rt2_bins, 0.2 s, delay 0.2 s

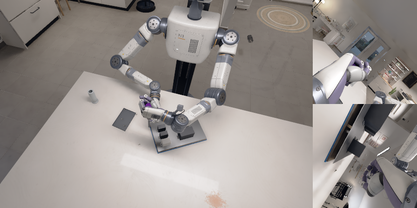R 583 -92 876, 93 -33 -16, 33 94 -1, 0, tips 18 40 106, 19 53 108, 7 44 67, -10 42 59, -22 41 53. L 574 -128 1093, -69 -72 4, -71 67 -20, 0, tips 37 -65 101, 20 -36 71, 5 -34 71, -9 -29 69, -21 -27 68. Base. Camera 1045 81 1784, -54 -16 -83, -30 95 2

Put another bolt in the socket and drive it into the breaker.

0 120 119 131 128 128 148 255 128 128 128 128 128 128 128 128 128 128 128 128 128 128 128 128 128 128 128 128 128 255 128 128 128 128 128 128 128 128 128 128 128 128 128 128 128 128 128 128
